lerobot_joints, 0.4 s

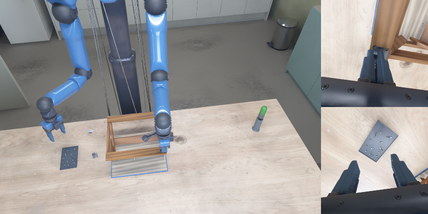R joints 28 -4 110 0 -100 -75, 388 -379 961, 8 -5 -100, -73 68 -9, 62. L joints -4 23 79 0 -101 93, 571 179 978, 0 1 -100, -100 2 0, 7. Torso joints 832. Base. Camera 1253 102 2051, -67 7 -74, 13 99 -3
{"right_j1.pos": 28.1, "right_j2.pos": -4.1, "right_j3.pos": 110.2, "right_j4.pos": 0.0, "right_j5.pos": -100.0, "right_j6.pos": -75.2, "right_grip.pos": 66, "left_j1.pos": -4.4, "left_j2.pos": 22.6, "left_j3.pos": 78.7, "left_j4.pos": -0.4, "left_j5.pos": -101.3, "left_j6.pos": 93.4, "left_grip.pos": 7, "t1.pos": 832.0, "forward.pos": 0.0, "left.pos": 0.0, "turn_left.pos": 0.0}

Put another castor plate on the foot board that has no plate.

{"right_j1.pos": 28.1, "right_j2.pos": -4.1, "right_j3.pos": 110.2, "right_j4.pos": 0.0, "right_j5.pos": -100.0, "right_j6.pos": -75.3, "right_grip.pos": 66, "left_j1.pos": -4.4, "left_j2.pos": 22.6, "left_j3.pos": 78.2, "left_j4.pos": -0.4, "left_j5.pos": -100.8, "left_j6.pos": 93.4, "left_grip.pos": 0, "t1.pos": 832.0, "forward.pos": 0.0, "left.pos": -0.1, "turn_left.pos": 0.0}
